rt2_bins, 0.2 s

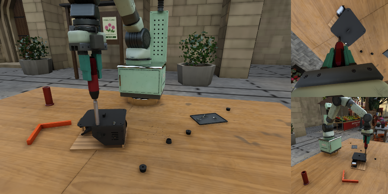R 512 -33 263, 1 1 -100, -94 35 0, 29. Camera 934 229 353, -92 -21 -32, -22 97 0

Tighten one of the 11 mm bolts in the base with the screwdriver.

0 128 128 128 128 128 128 255
